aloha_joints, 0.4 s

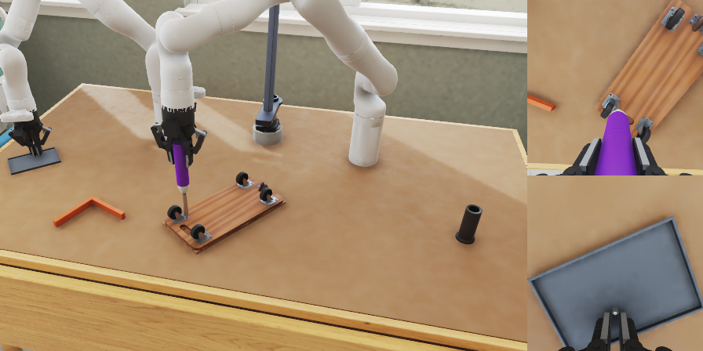R joints -78 45 -28 108 34 37 48, 284 -704 28, 0 0 -100, 33 -94 0, 8. L joints 35 47 -27 57 20 77 122, 485 -117 213, 3 -5 -100, 0 100 -5, 35. Camera 1430 303 868, -80 -18 -57, -22 98 0
[0.605, 0.819, -0.470, 1.001, 0.345, 1.337, 2.136, 0.41, -1.362, 0.778, -0.494, 1.878, 0.594, 0.637, 0.830, 0.09]

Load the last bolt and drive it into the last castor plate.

[0.602, 0.821, -0.471, 1.005, 0.344, 1.332, 2.137, 0.30, -1.361, 0.780, -0.492, 1.878, 0.596, 0.635, 0.828, 0.11]
